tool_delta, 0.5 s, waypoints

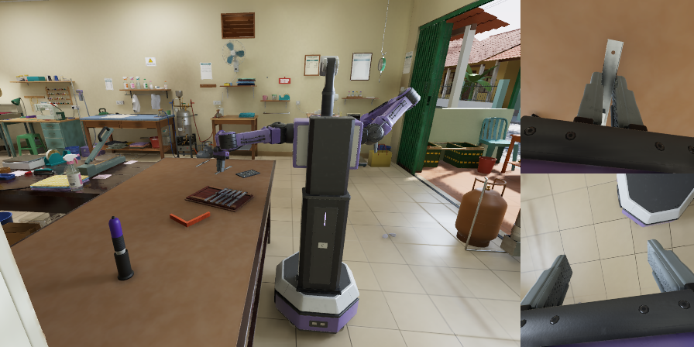R 707 404 1627, -4 90 -43, -99 0 11, 94. L -262 509 1556, -9 98 -19, -90 0 44, 16. Base. Camera 581, 0 33 95, 100 0 0

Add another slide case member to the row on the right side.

R501500500 L501500500500500500485 B429500501
